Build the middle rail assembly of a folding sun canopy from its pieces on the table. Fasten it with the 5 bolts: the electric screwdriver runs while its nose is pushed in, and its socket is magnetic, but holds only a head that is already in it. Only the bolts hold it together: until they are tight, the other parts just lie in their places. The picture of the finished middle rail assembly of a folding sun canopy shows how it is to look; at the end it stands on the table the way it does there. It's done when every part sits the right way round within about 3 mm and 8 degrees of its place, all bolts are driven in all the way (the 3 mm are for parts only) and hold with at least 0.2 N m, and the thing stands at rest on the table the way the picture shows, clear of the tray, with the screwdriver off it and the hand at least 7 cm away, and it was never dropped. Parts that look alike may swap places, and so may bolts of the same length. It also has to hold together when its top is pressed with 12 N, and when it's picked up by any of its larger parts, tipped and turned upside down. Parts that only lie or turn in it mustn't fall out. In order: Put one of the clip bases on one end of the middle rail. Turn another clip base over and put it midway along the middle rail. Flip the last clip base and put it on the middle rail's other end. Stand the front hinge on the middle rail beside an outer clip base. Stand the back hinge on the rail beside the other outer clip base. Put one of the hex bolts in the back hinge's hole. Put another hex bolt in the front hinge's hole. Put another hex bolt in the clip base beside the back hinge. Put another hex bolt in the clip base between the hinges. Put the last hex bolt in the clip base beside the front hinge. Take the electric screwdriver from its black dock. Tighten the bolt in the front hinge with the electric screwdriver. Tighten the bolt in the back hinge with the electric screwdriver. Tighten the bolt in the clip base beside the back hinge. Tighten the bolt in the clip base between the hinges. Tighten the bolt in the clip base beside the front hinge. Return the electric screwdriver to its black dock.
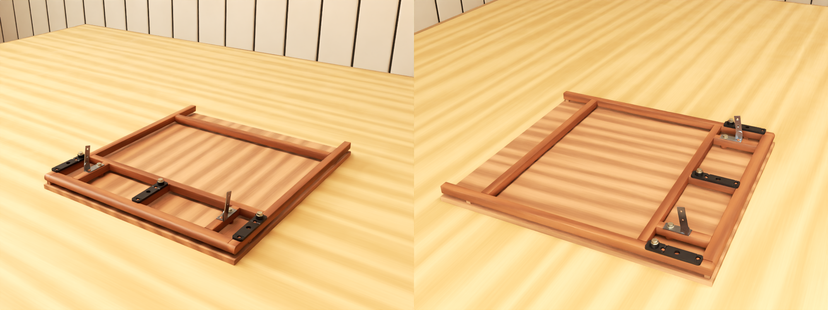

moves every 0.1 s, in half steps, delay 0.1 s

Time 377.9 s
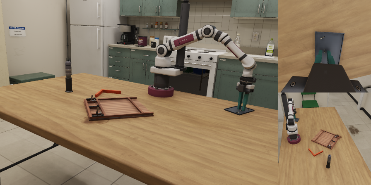C516 R646600551500600502444498583016

R500506500
R500506500
R500504500500500500494
hold
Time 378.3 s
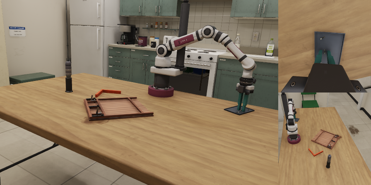C516 R646601551500600503443498582016

hold
hold
R500502500500500500490
hold
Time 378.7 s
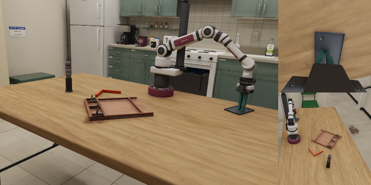C516 R646601551500600503443498582006

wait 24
R498496499500496500500
R497490501500486500500
R496484500500468500500
R492486498500452500500
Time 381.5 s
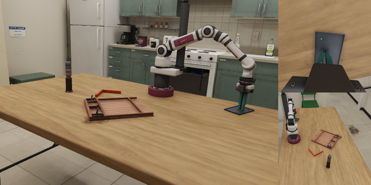C516 R645600551500600503440498580006

R489490498500440500500
R491492499500432500500
R489492498499428502500
R489494498499426502500
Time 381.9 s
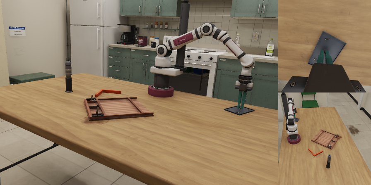C516 R643597550499600502412498547006

R489494498502426501500
R489494498502428501500
R489494498500428500500
R491494499499428502500
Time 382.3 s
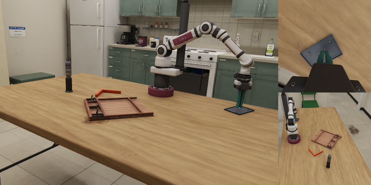C516 R641596548497600502400498494006

R491494499499428502500
R489494498500428500500
R489496498500428500500
R488498500500428500500
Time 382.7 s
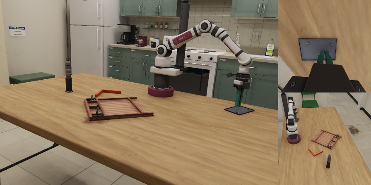C516 R640595547497600500418497443006

R488500500499426502500
R489502498499426502500
R488506500502428501500
R487506502502428501500
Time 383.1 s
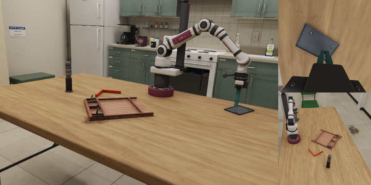C516 R638595547496600498460497408006

R488506500500428500500
R489508498500430500500
R489512498500436500500
R491514499500448500500
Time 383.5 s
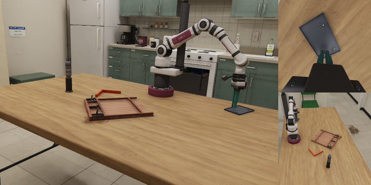C516 R637596547497600497512498401006

R493512500500468500500
R497510501498484499500
hold
R500500500500498500500
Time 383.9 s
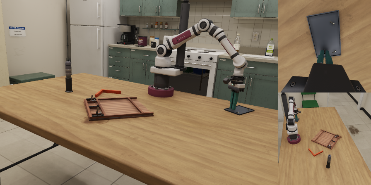C516 R636599548498600497539497408006

hold
hold
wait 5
R500506500
R500514500
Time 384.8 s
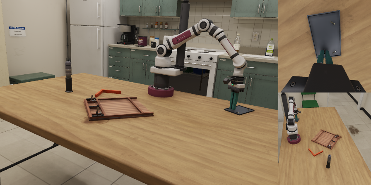C516 R636599548498600497539497408006

R501514498
R501506498500500500514
R500502500500500500510
hold
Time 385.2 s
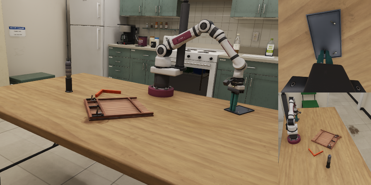C516 R636601548498600497539498408006

hold
hold
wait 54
R497498501502504501500
R497492501502508501500
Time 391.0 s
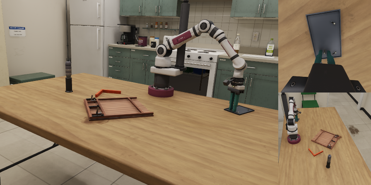C516 R636601548499600497539497408016

R498486503507520500500
R498482508515536502500
R498482508521550501500
R496484510525560501500
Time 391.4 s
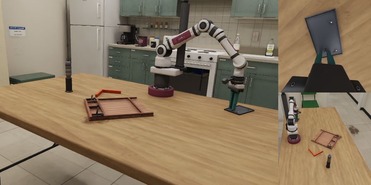C516 R635598548498600503524503403016

R496488510529564502500
R498490511531566503500
R498490511531566503500
R498492508533564504500
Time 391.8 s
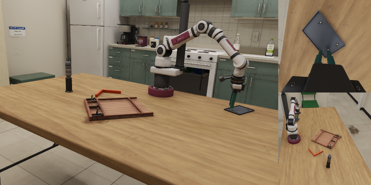C516 R634596549503597523478523405016

R499492506533564504500
R499494506535562505500
R500494504535562505500
R500492504536562506500
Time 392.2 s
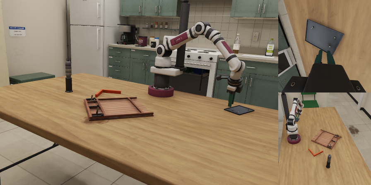C516 R632595551516590542437541435016

R500492504538562507500
R502494501537562509500
R502494501537560509500
R501494498538560507500
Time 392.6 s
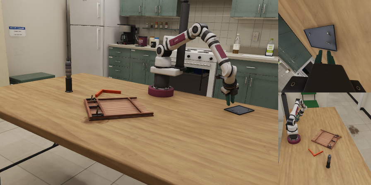C516 R631594552534578553414548483016

R502496497540560508500
R503498495540558508500
R504500493541558506500
R505502491544558506500
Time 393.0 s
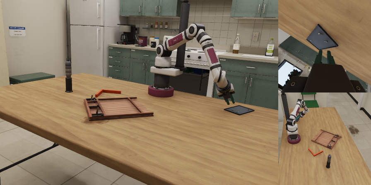C516 R631593552554565554416540536016

R505506489544556506500
R506510487544556506500
R506516487539550505500
R503520488533540504500
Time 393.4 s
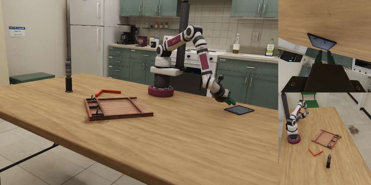C516 R632595551573551545439518578016

R501520491522526502500
R500518496512514500500
R500510500
R500504500500502500500
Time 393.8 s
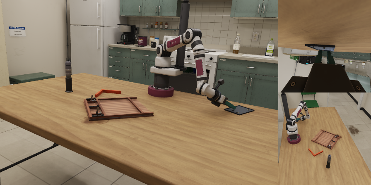C516 R632599550581545537458501591016

hold
hold
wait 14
R500502500
R499502497499500502500
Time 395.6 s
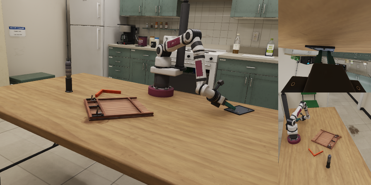C516 R632599550581545537458501591016

R499504497
R499504497
R499506497
R498506499
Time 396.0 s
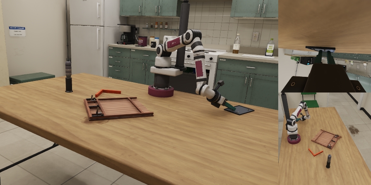C516 R632600549581546537458501591016

R500506500
R500506500500500500494
hold
hold
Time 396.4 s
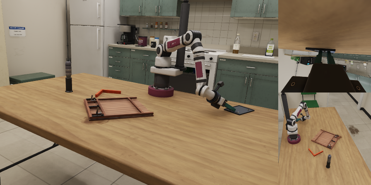C516 R632601549581545537458501591012

hold
R500502500499500502490
hold
hold
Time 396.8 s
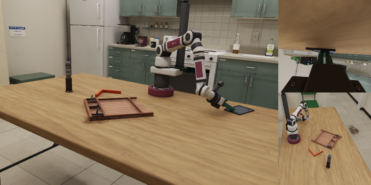C516 R632601549581546537458501591006

hold
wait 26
R498496499
R492488498
R475474492496498502500
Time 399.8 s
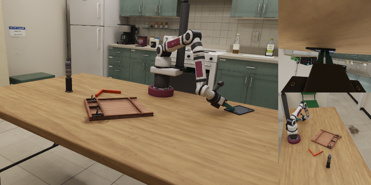C516 R632600549581546536458501591006

R454460483491494506500
R435454476488492509500
R421454472487492511500
R412458472485490512500
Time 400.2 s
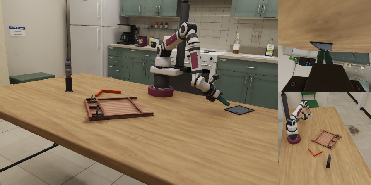C516 R620592545578552535455506589006

R409462472484490514500
R406468473483492516500
R403474471482492517500
R398482471484490518500
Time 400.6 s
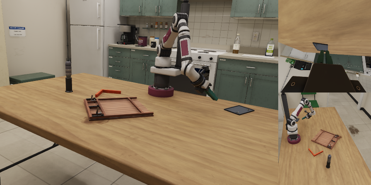C516 R600584539570564532450513586006

R398488471483490520500
R397492470480492521500
R394496466480492521500
R396498467483492520500
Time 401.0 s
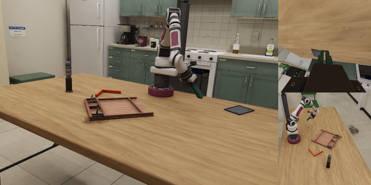C516 R578581532559576526443517581006

R398498468482492522500
R396500467482490522500
R394502466484490523500
R393504467484492523500
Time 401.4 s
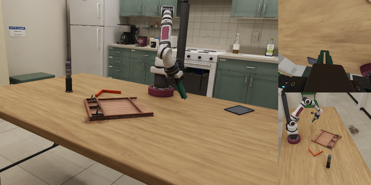C516 R556580525546587519436518574006

R391504468482492522500
R389502470482492522500
R391498471482492522500
R394496470481492523500
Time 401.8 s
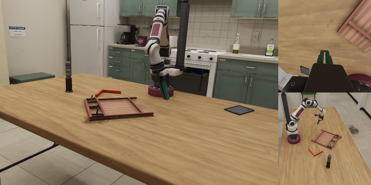C516 R533580519532594510429517568006

R394496466481492523500
R392496466483492525500
R389498470483492525500
R391500468483492525500
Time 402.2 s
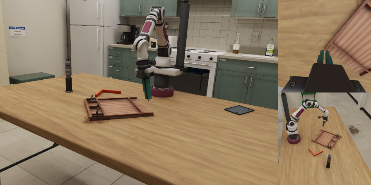C516 R511579512517599499423514562006

R393502465483492525500
R394506466483492525500
R393510467483492525500
R394516470485492524500
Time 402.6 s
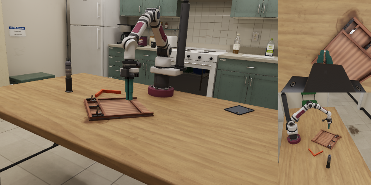C516 R488580505501599487417508555006

R397526472485492524500
R408534474486492522500
R420538477489492519500
R444534484493494515500
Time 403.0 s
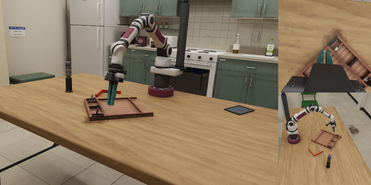C516 R468585500488597478413501550006

R466524491495498511500
R484512495
hold
R500502500
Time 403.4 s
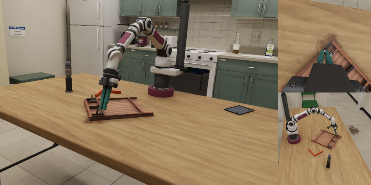C516 R462590498483595475412497548006

hold
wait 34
R500502500
R501508498
R503510499
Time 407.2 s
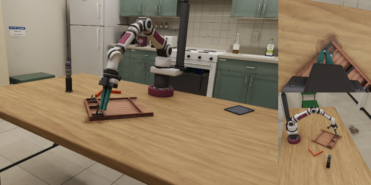C516 R462590498483595475412497548006

hold
hold
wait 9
R500500500499500502500
hold
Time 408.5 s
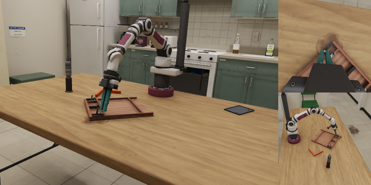C516 R462591498483595475412497548006

R500500500497500501500
hold
R500502500
hold
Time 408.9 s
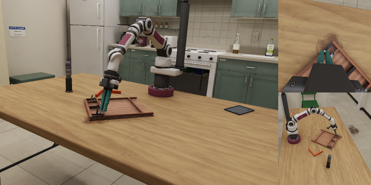C516 R462591498482595474412497548006

R500504500
R500504500
R500506500
R500506500
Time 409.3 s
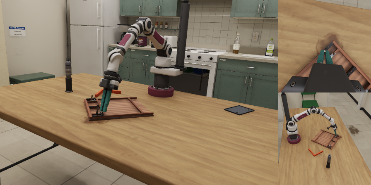C516 R462592498482595474412497548006

R500506500
R500504500
R500504500
R500506500
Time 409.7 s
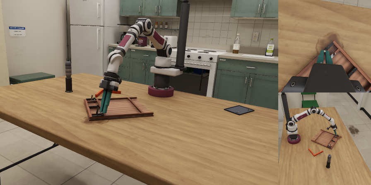C516 R462593498482595474412497548006

R500506500
hold
hold
hold
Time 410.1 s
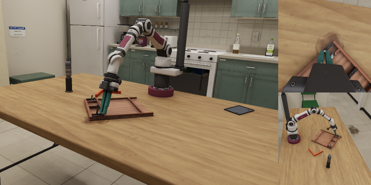C516 R462594498482595474412496548006

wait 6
R500502500500500500515
R500502500500500500508
hold
hold
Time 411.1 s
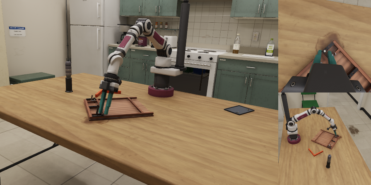C516 R462594498482595474412496548021

hold
hold
R500496500
R502490501
R502480504
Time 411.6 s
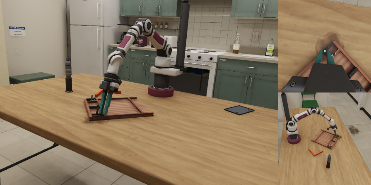C516 R462594498482595474412496548014

R501470506
R501474506
R501486503
hold
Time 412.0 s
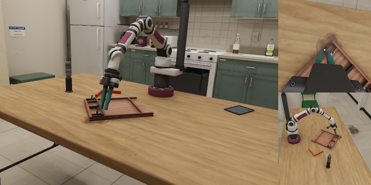C516 R463589499481595473412496548014

hold
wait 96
R502498501
R506494501
R515488502503498499500
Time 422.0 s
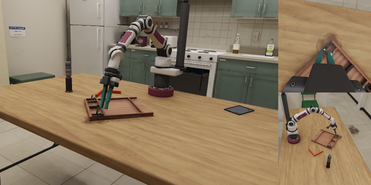C516 R463588499482595474412496548014

R541484506506496499500
R566484510509494496500
R587486516512490496500
R599490518515490495500
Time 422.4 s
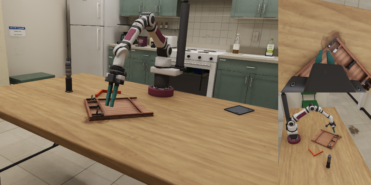C516 R471585500483596476411496546014

R601492519517490496500
R601494522518490494500
R602496525516490493500
R599496526515490495500
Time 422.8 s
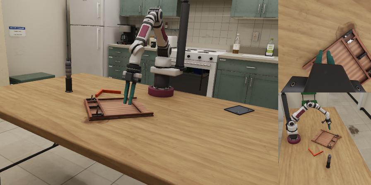C516 R492583504487598486408493538014

R602498525517488496500
R605498524517490496500
R603496523515490495500
R600496524514490497500
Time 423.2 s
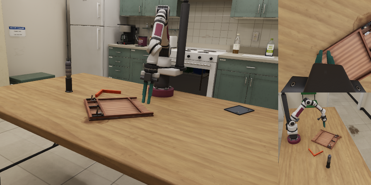C516 R514583509489599495405491530014

R602500525514490497500
R602502525512490496500
R601502527512490496500
R600502528512490496500
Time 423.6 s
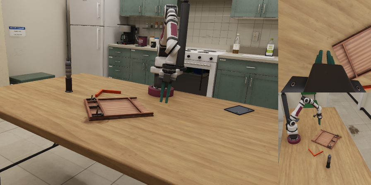C516 R535582514490599504403490522014

R600500528511490497500
R598498527511492497500
R596498526511492497500
R598498527509490496500
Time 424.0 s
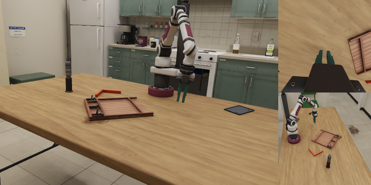C516 R557582519490599510402489515014

R600498528509490496500
R598498527509490496504
R597498529507490497500
R600500533507492497500
